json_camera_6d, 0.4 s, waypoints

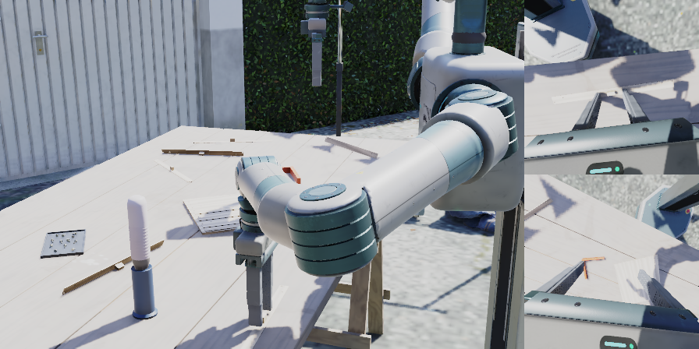R 155 -274 1881, 2 96 29, -9 29 -95, 128. L -3 251 1222, 1 96 29, -30 28 -91, 50. Base. Camera 618, -2 -96 -29
{"right": {"position": [0.155, -0.274, 1.881], "rotation": [0.996, 0.008, -0.087, -0.086, 0.290, -0.953], "gripper": 0.128}, "left": {"position": [-0.003, 0.251, 1.222], "rotation": [0.955, 0.077, -0.287, -0.297, 0.284, -0.912], "gripper": 0.050}, "base": [0.000, 0.000, 0.000]}

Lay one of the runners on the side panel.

{"right": {"position": [0.155, -0.274, 1.881], "rotation": [0.996, 0.008, -0.087, -0.086, 0.290, -0.953], "gripper": 0.128}, "left": {"position": [0.001, 0.252, 1.221], "rotation": [0.954, 0.074, -0.291, -0.300, 0.286, -0.910], "gripper": 0.050}, "base": [0.000, 0.000, 0.001]}
